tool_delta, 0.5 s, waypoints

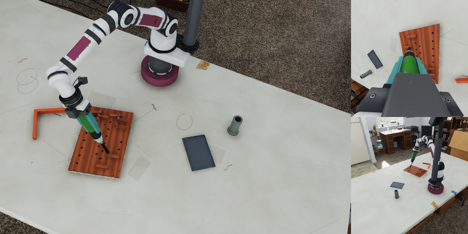R -172 1087 690, 36 92 -14, -86 39 34, 34. Camera 1255, 9 82 57, 99 -11 0

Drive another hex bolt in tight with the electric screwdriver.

R500499489500500500466
